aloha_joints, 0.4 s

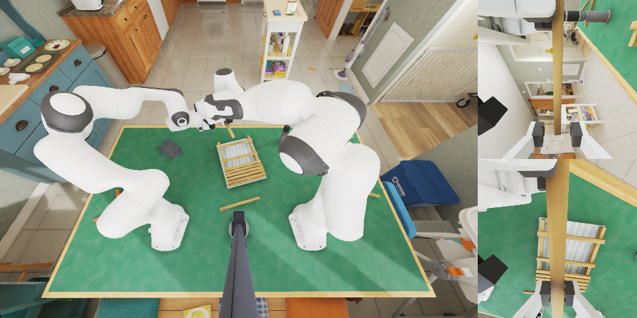R joints 80 23 -41 107 20 57 7, 513 66 1003, -2 3 -100, 40 -92 -3, 15. L joints -58 50 72 130 98 36 -75, 608 121 990, 39 -92 -3, -2 3 -100, 30. Head 0 60. Camera -93 0 1656, 50 0 -87, 0 -100 0
[-1.009, 0.866, 1.262, 2.261, 1.709, 0.620, -1.312, 0.37, 1.393, 0.401, -0.712, 1.876, 0.348, 0.988, 0.114, 0.19, -0.001, 1.048]

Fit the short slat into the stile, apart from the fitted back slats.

[-1.093, 0.832, 1.277, 2.314, 1.663, 0.656, -1.275, 0.87, 1.394, 0.386, -0.712, 1.875, 0.333, 1.000, 0.097, 0.14, -0.002, 1.049]
